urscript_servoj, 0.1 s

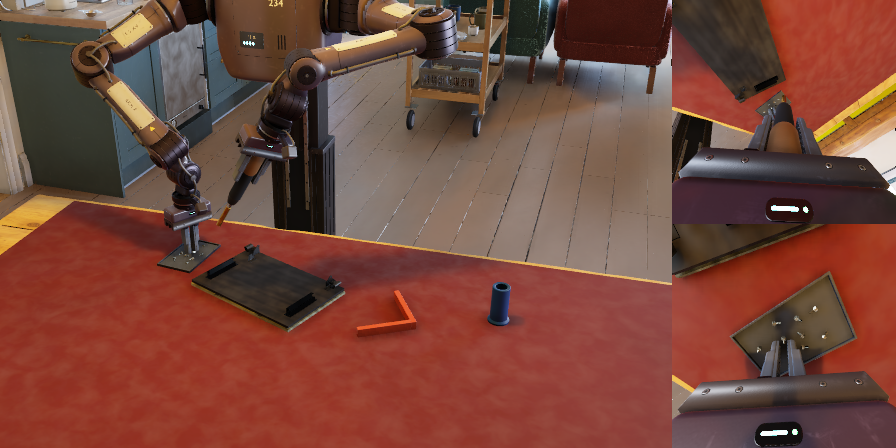R joints 64 36 -117 99 -50 -27 -89, 332 -150 15, 0 0 -100, 84 -55 0, 10. L joints 94 50 -103 111 -53 13 16, 454 72 294, 0 -50 -87, 67 -64 37, 34. Torso joints 843. Base. Camera 1922 746 1007, -85 -27 -46, -30 95 -1
servoj([1.1146, 0.6303, -2.0368, 1.7195, -0.8717, -0.4659, -1.5563]) # right
rq_move(232) # right
servoj([1.6422, 0.8676, -1.7972, 1.9332, -0.9269, 0.2259, 0.2738]) # left
rq_move(176) # left
set_torso([0.843])
set_base([0.000, 0.000, 0.0000])

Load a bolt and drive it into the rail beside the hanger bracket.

servoj([1.1140, 0.6295, -2.0371, 1.7173, -0.8687, -0.4667, -1.5577]) # right
rq_move(255) # right
servoj([1.6431, 0.8692, -1.7961, 1.9339, -0.9270, 0.2279, 0.2738]) # left
rq_move(255) # left
set_base([0.000, 0.000, 0.0001])
